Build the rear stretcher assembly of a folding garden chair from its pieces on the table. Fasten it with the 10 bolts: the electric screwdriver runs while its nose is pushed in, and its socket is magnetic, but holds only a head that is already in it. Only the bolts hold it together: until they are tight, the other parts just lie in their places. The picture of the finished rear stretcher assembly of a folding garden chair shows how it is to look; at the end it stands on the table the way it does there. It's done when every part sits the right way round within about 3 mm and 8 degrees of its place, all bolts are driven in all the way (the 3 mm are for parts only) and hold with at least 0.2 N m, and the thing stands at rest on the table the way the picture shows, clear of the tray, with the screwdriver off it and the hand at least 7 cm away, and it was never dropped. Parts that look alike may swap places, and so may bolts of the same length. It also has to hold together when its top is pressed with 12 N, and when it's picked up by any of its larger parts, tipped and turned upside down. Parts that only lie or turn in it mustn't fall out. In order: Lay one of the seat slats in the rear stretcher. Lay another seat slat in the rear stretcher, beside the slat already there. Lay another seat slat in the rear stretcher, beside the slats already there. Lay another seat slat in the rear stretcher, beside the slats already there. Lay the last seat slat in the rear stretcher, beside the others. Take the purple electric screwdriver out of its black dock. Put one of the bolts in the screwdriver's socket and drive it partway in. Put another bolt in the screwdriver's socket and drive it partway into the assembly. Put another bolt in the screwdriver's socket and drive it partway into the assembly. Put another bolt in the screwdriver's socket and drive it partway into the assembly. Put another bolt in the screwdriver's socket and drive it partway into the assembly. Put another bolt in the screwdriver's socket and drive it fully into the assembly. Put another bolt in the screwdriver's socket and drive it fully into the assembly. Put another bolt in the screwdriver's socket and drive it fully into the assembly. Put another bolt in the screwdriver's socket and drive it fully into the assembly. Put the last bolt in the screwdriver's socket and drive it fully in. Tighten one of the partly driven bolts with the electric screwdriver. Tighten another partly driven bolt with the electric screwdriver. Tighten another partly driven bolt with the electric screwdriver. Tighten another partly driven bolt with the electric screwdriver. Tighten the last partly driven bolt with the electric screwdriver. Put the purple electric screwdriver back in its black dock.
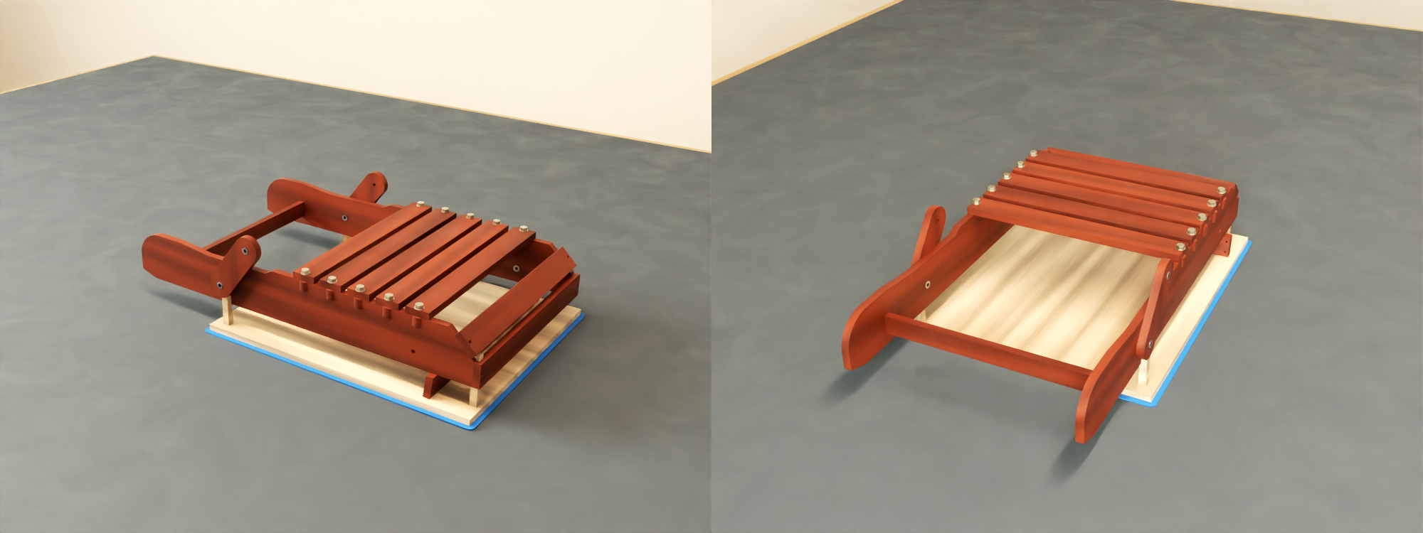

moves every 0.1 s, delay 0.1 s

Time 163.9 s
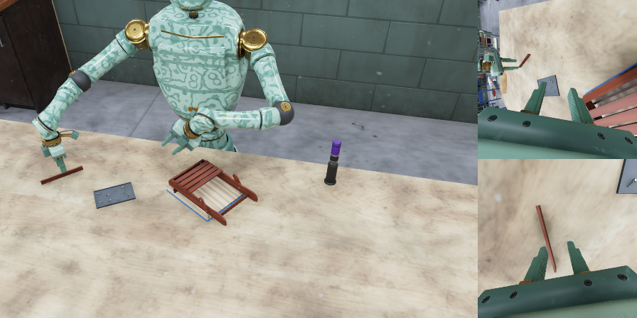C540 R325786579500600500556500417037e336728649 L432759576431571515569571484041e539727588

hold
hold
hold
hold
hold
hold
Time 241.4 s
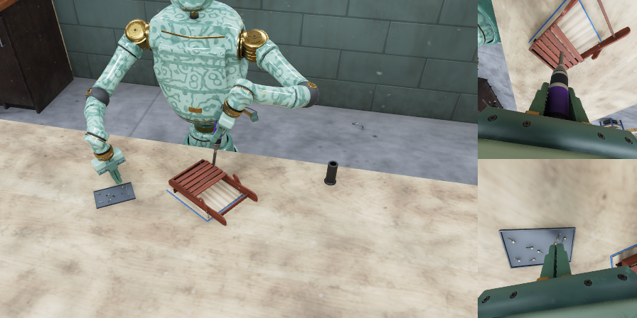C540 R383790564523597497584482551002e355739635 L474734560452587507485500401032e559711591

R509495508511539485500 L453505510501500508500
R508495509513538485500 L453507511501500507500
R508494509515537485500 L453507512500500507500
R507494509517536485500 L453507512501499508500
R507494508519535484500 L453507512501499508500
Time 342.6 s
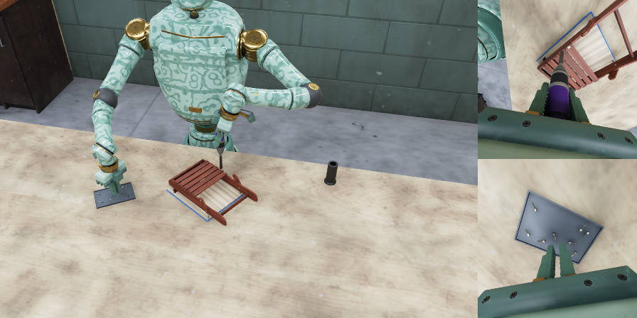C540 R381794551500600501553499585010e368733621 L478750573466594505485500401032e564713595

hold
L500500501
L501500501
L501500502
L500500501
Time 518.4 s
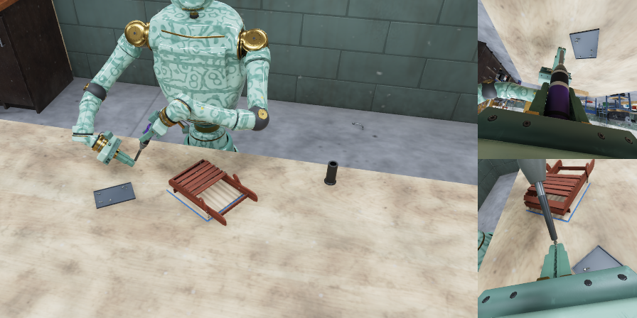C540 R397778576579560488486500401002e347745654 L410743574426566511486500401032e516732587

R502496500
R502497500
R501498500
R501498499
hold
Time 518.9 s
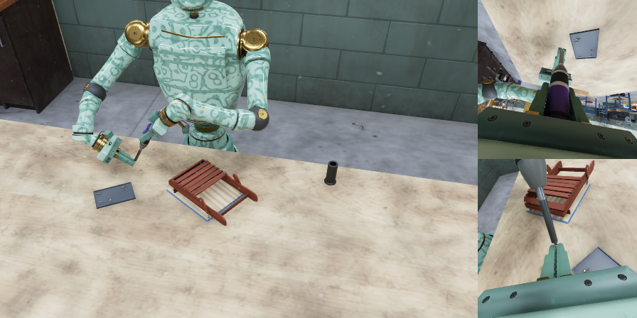C540 R398777576579560488486500401002e347744654 L410743574426566511486500401032e516732587

R502499501
R502499502
R502499502
R501498502
R499498502
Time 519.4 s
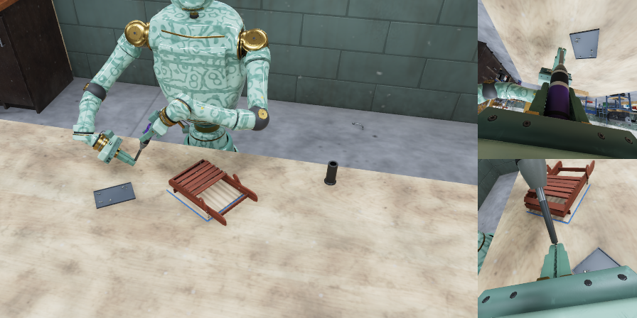C540 R398777576579560488486500401002e347745654 L410743574426567511486500401032e516732587

R499497501
R499498499
R500498498
R502498499
R503497501
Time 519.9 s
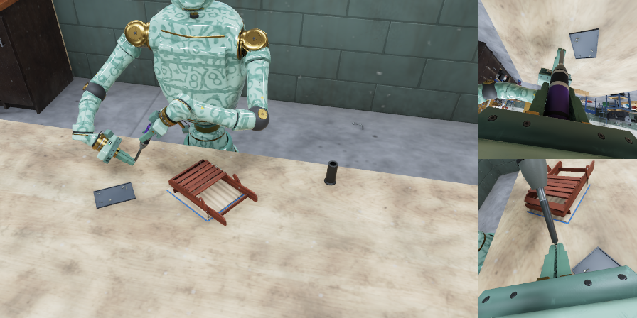C540 R398776576579560489486500401002e347744654 L410743574426566511486500401032e516732587

R503496501
R504493501
R506490500
R506491500
L498502501499500501500
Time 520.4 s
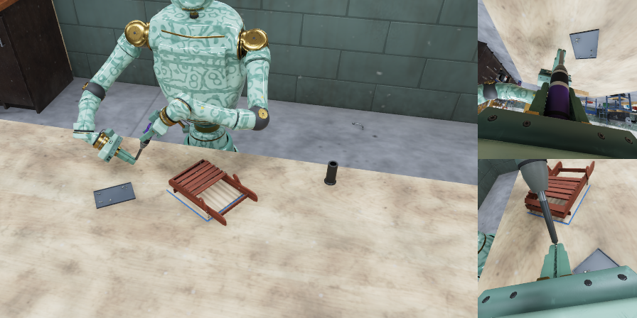C540 R399775576578561488485500401002e346744654 L411743574426567511485501401032e516732586

L498502501
R502496500
R501498500
R500501500
R499502501
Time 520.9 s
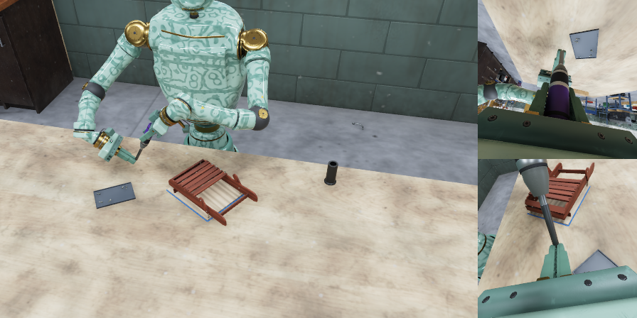C540 R399774576579561488485500401002e346744654 L411743574426567511485500401032e517732586

R499502501
hold
hold
hold
hold
hold
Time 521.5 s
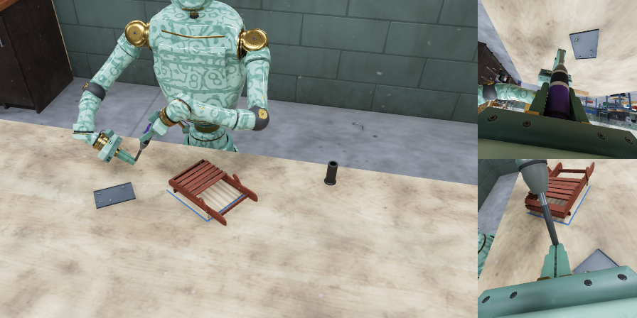C540 R399776576579560488486500401001e346744654 L410743574426567511485500401032e516732587

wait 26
R500500501500500500514
R500500501500500500509
hold
hold
R497497500
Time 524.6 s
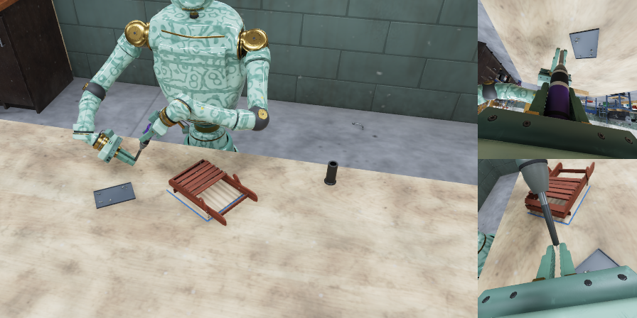C540 R399776576579560488486500401010e346744654 L410743574426566511485500401032e516733587

R488491501498499502500
R484490500493494505500
R489499496484485511500
R496509492477478517500 L505498501500500499500
R499513490476473520500e512504485 L517498503500500496500
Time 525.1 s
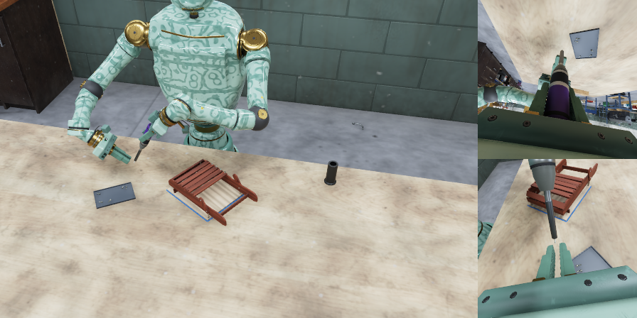C540 R393774575575565489497487401010e345742653 L410743574426566511485500401032e516733587

R499513490477471520500 L529497506499500493500
R500513491478470520500 L539497509498500490500
R499513492479468520504 L545496511498501488500
R498513492482466519500 L548497511499501487500
R498512491484465519500 L548497510499500487500
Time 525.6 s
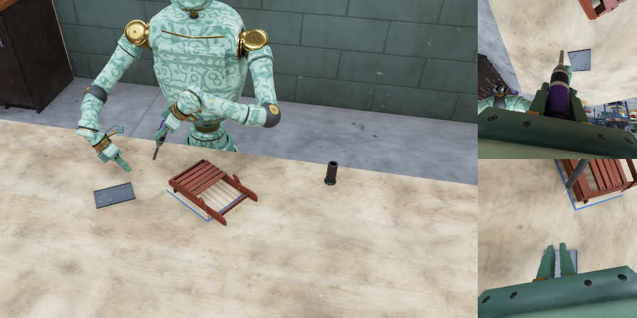C540 R393782570552585492558458430014e351743644 L427742577436577509486499401032e528726584

R498513491487464519497 L547497511498500487500
R498512491489464518500e517500484 L547496512498501487500
R498511491491463518500 L548497512499501487500
R498512491493462518500 L544498510499500488500
R498511490495463517500 L535501508499500490500
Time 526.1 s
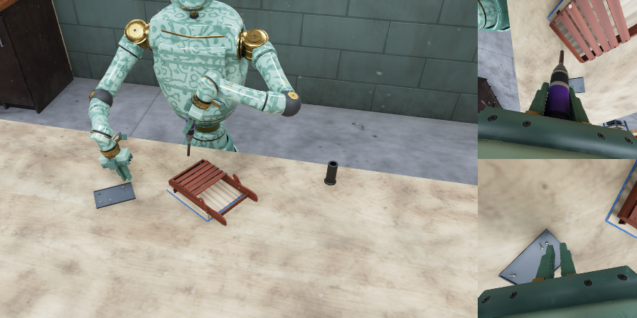C540 R391789565524597497597476495011e359742635 L453741583456590506485500401032e546714584

R498509492498466514500 L524505506499500493500
R498507494499474511500 L512510503
R499504496500484507500 L504511502e502510503
R499501499500493503500
R499500501500498501500
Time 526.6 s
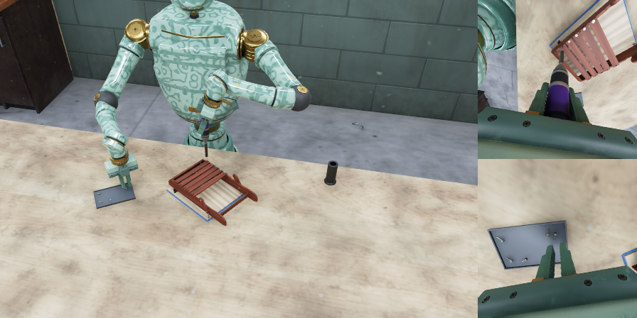C540 R390793561501600500588499548011e365740628 L464745586465594505485500401032e552712587

R500499501
hold
hold
hold
hold
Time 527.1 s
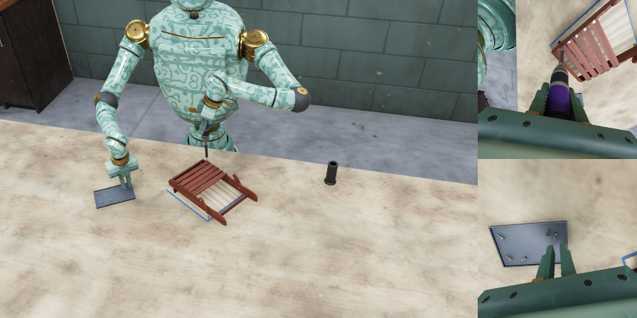C540 R390794561500600500587499550011e365741628 L464745586465594505485500401032e552712587

hold
hold
hold
hold
hold
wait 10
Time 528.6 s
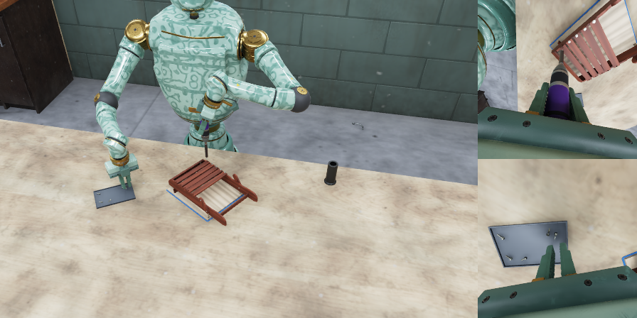C540 R390794561501600500587499550011e365741628 L464745586465594505485500401032e552712587

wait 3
L501501500
L503503500
L504503501
L502503501
L500502500
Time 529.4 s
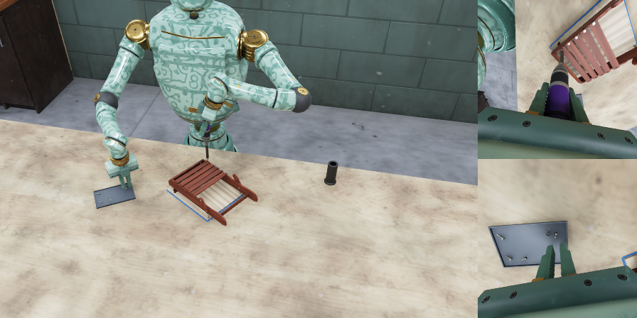C540 R390794561501600500587499550011e365741628 L465747586465594505485500401032e554713588

L500502500
L501502501
L501502501
L500501501
L500501500
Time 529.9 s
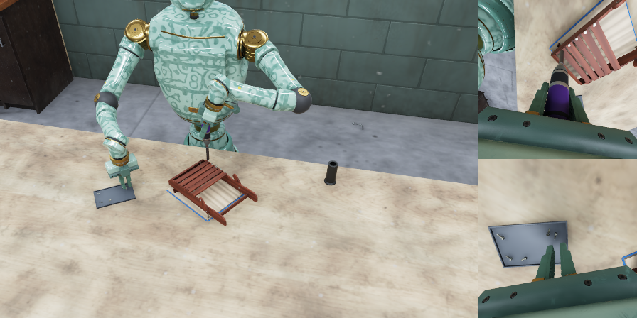C540 R390794561501600500587499550011e365741628 L465749586465594505485500401032e554714588

hold
hold
hold
L500499501
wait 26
L501500501
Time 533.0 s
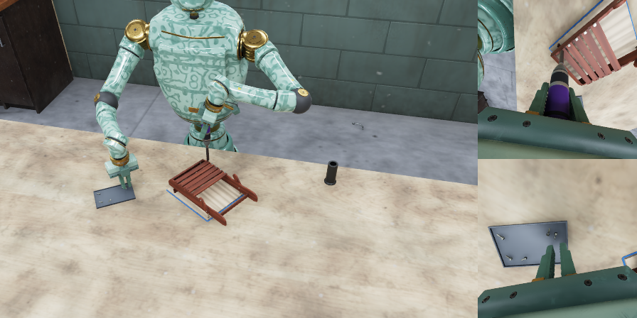C540 R390794561501600500587499550011e365741628 L465749586465594505485500401032e554715589

L501501501
L500501501
hold
L501500500
L501501499
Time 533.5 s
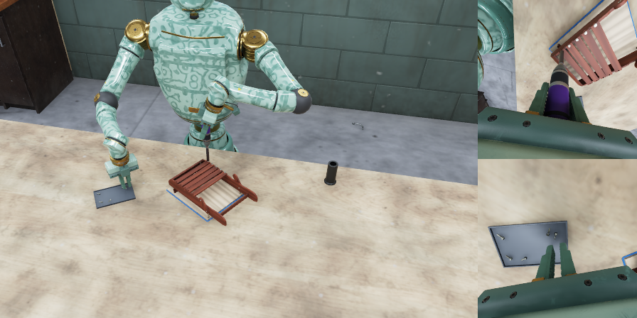C540 R390794561501600500587499550011e365741628 L465750586465594505485500401032e554715589

L501500501500500499500
L500500502
L499500502
L499500502
L499500501
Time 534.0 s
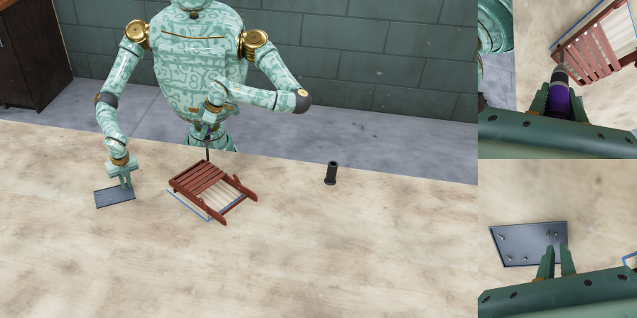C540 R390794561501600500587499550011e365741628 L464750586466594504485499401032e554715589

L500500499
hold
L501500501
hold
hold
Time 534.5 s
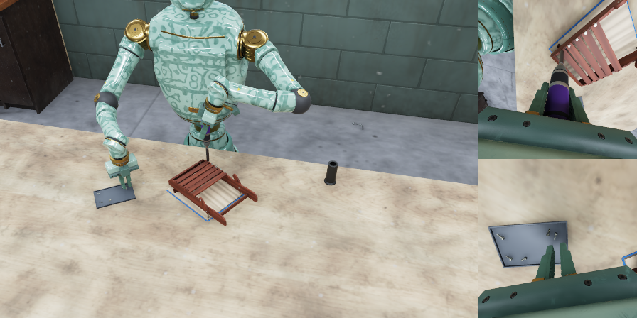C540 R390794561501600500587499550011e365741628 L464750586466594505485500401032e554715589

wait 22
L500501501
L500502501
L500504501
L500505501
hold
L501504500
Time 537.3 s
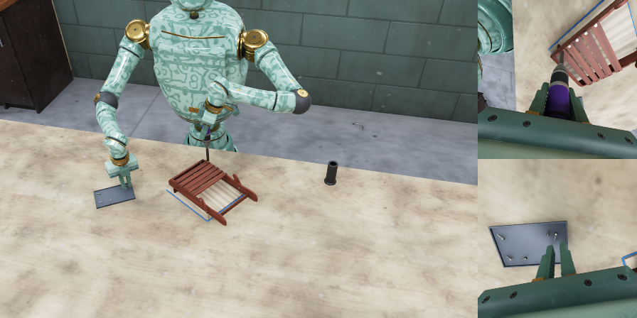C540 R390793561501600500587499550011e365741628 L464751586466594504485499401032e554716589

hold
hold
hold
hold
hold
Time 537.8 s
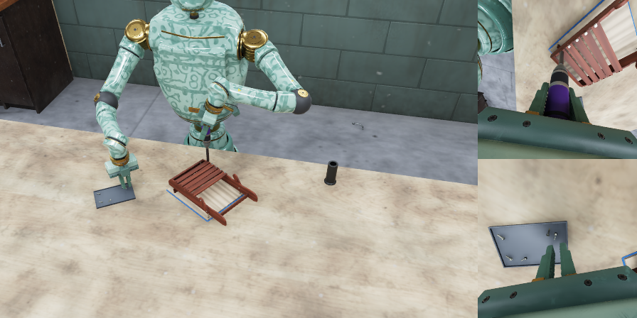C540 R390794561501600500587499550011e365741628 L465751586466594505485499401032e554716589

L501503501
hold
hold
L500503501
hold
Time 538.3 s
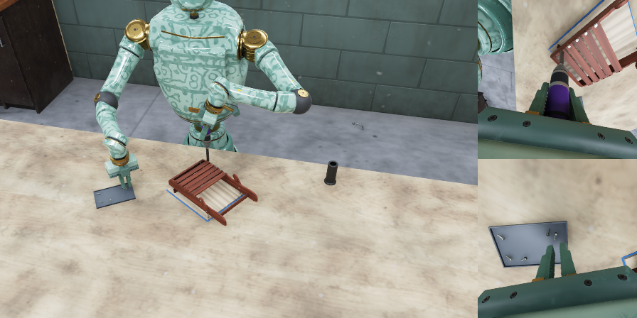C540 R390794561501600500587499550011e365741628 L465751586465594504485499401032e554716589

hold
L501503501
hold
hold
L500500501
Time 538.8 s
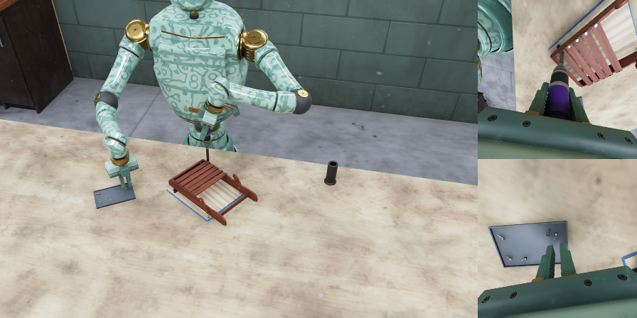C540 R390794561501600500587499550011e365741628 L465751586465594504485499401032e554716589

L500498501
L500498500501497500500
L501498500501495500500
L500496501
L500494501
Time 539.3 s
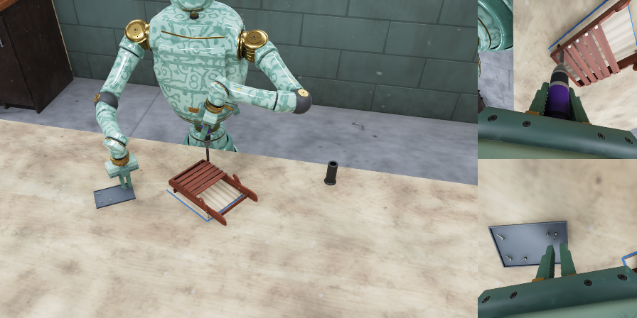C540 R390794561501600500587499550011e365741628 L465751586465594503490500401032e554715589

L500494501500503500500
L500497501500505500500
hold
hold
hold
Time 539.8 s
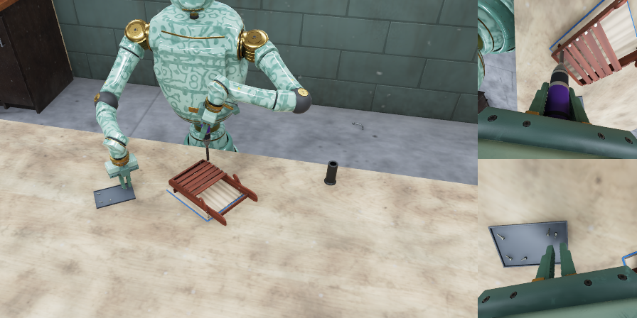C540 R390794561501600500587499550011e365741628 L465749586466594505485500401032e554714588

hold
hold
hold
L500493500
L500481500
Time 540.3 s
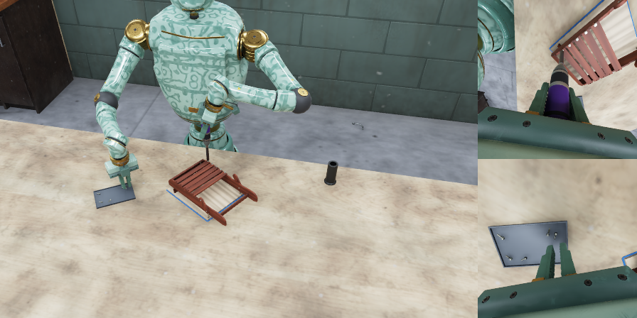C540 R390794561501600500587499550011e365741628 L465749586466594505485500401032e554714588

L500475500
L500477501
L500485501
L500493500
hold
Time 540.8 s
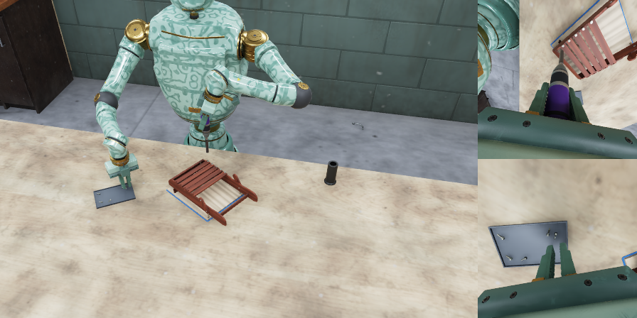C540 R390794561501600500587499550011e365741628 L464739586466594505485500401032e553708586

hold
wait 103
R500499500500500500489
R499501503500504500500
R497503508499511500500
R495504510499515500500
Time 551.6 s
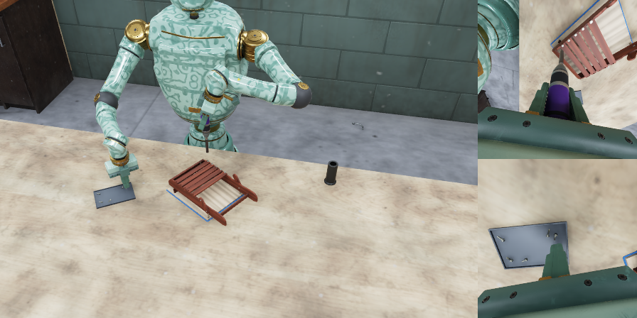C540 R389794561500600500589499545000e365741628 L464739586466594505485500401032e553707586

R494504511500515500500 L500498501
R495505509501512500500
R498506506500508500500
R499505503500504500500
R500504501
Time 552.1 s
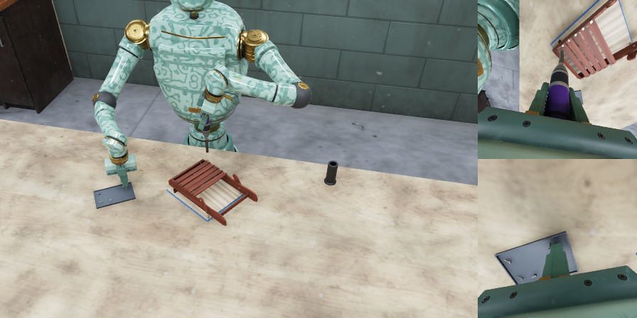C540 R387797566500600500597500525000e362743633 L464739586466594505485500401032e553707586

R502503500
R504502498
R506501497
R507501497500500500500
R505498496
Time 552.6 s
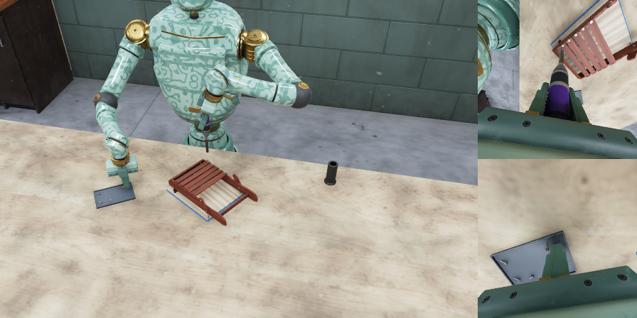C540 R389798565500600500597500525000e364743632 L464739586466594505485500401032e553707586

R502492493500500500514
R500488489500500500511
R500489487
R500493490
R500497496
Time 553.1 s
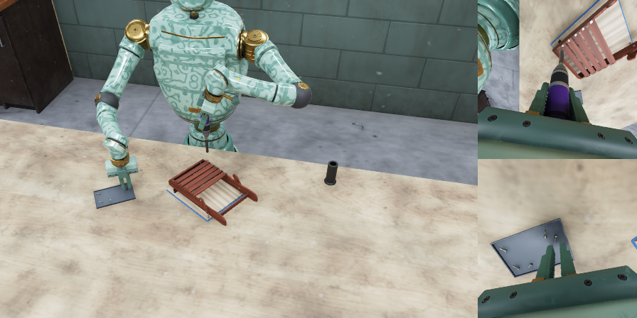C540 R390794560500600500597500524011e366741628 L464739586466594505485500401032e553707586

hold
hold
hold
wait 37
R500501501500505500500
R499503502500511500503
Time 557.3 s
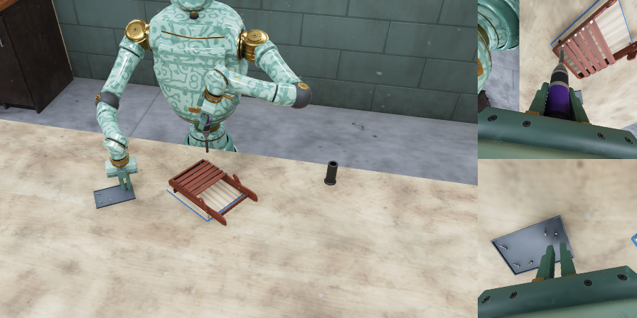C540 R390794559500600500597500525011e367740627 L464739586466594505485500401032e553707586

R498504503500514500500
R498504503499515500496
R499503503499516500500
R499503504500516500500
R498504504500513500500
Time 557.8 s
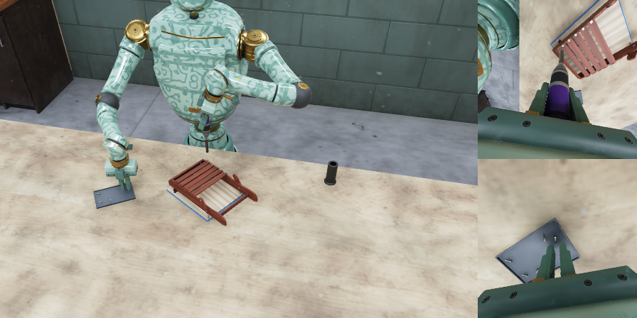C540 R389796560500600499600500499010e366742628 L464739586466594505485500401032e553707586

R498506503500509500500
R499506501500505500500
R500505501
R500504501
R500503500
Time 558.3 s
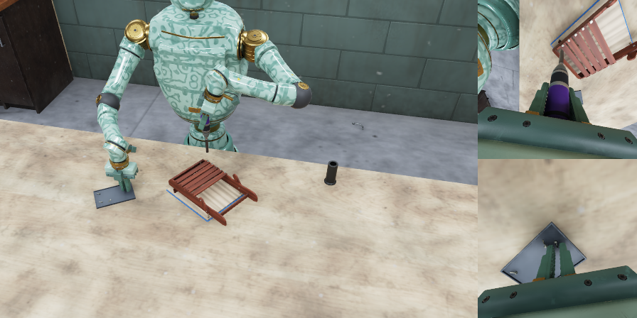C540 R389799561500600500599500484010e366743630 L464739586466594505485500401032e553707586

R500502500
hold
hold
R500501501500500500496
hold
hold
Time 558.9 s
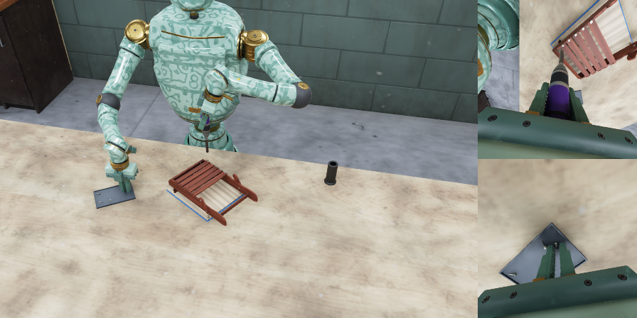C540 R389800561500600500599500484006e367743630 L464739586466594505485500401032e553707586

hold
R500501500500500500495
hold
hold
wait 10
R500493501500501500500 L492500499500500502500
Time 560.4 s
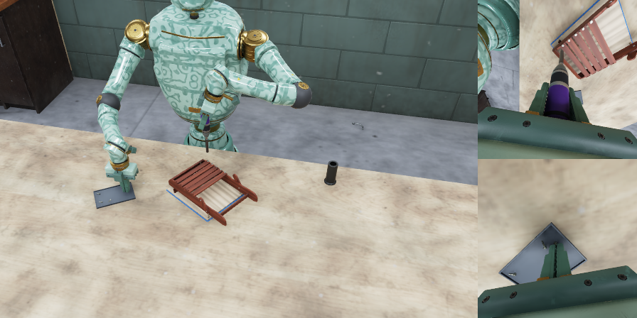C540 R389800561500600500599500484002e367743630 L464739586466594505485500401032e553707586

R500480502500502499500 L480501496500500505500
R501476505500510494500 L467502493501500508500e479519496
R503481509500524486500 L456503491501500511500
R505487512502533480500e486508519 L451504490501500513500
R505491513504535477500 L449504489502500514500
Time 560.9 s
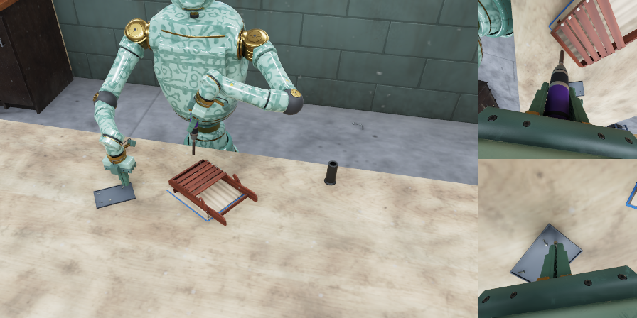C540 R389792563507600499596493472002e362742632 L454740583458590507485500401032e544714584

R506492513507535476500 L449502489502500514500
R506491513510534476500 L450502490501500514500
R506490513513533476500 L452502491501499514500
R505490513516532475500 L454502491501499513500
R505491513518530475500 L462502492501499511500
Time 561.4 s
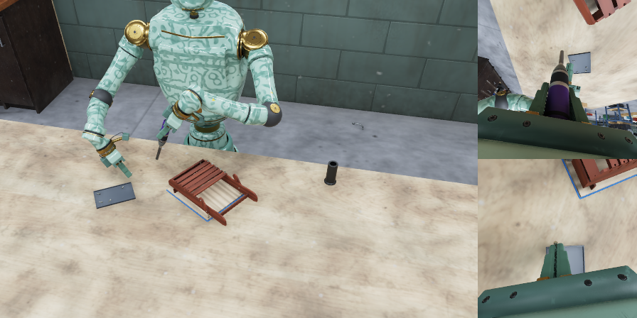C540 R393786570549587493543469415002e355746644 L424743577435575510485500401032e526727584

R505491513520527475500e495506520 L472501494501500508500
R505491512519522477500 L484499497500500505500
R504491510516517482500 L494499499500499503500
R505490506511510489500
R507488502505504495500
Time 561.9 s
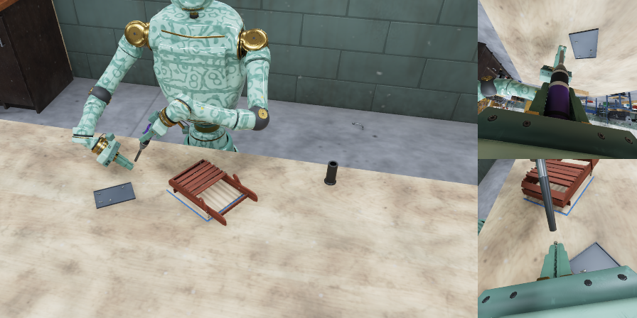C540 R396781576577563489489496401002e351749654 L410744574426566511485499401032e516732587

R506491501 L501498500
hold
R500498501
R500499500
hold
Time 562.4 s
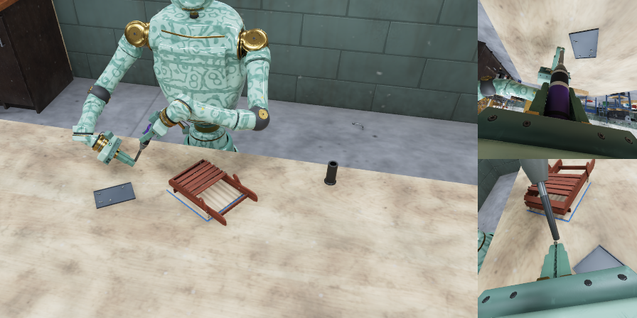C540 R398778577579560489485501401002e350748655 L410744574426566511486500401032e517733587

hold
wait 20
R501498500
R501497498
R502497498
hold
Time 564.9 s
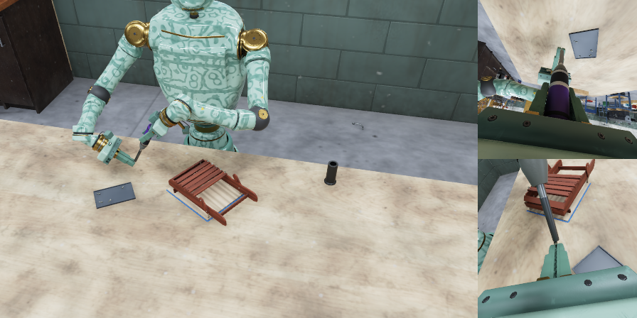C540 R398777576579560489486501401002e351748654 L410744574426566511486500401032e517732587

R501498500
R501497499
hold
R502499501
hold
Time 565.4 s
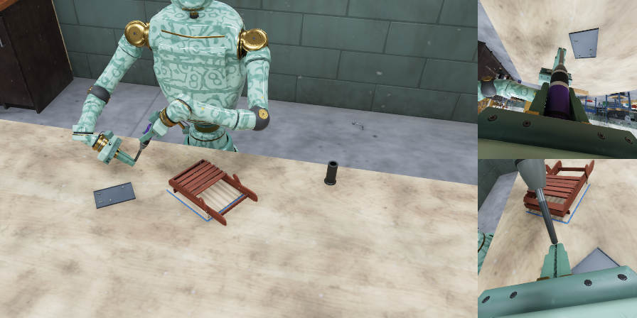C540 R398777575579560489486500401002e351748653 L410743574426566510486499401032e517732587

R501498502
R499498502
R499498501
R499498500
R499498499
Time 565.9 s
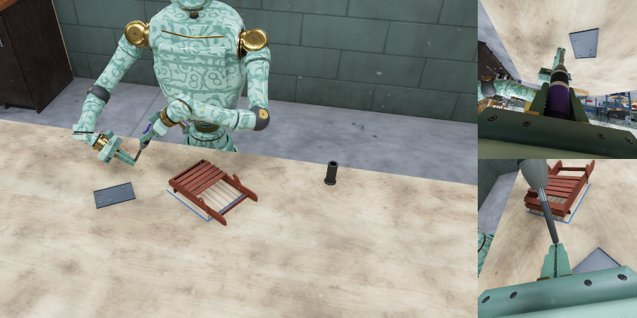C540 R398777576579560489486500401002e350748654 L411743574426566511486500401032e517732587

R500498498
R502498499
R503497500
R503495501
R505493501
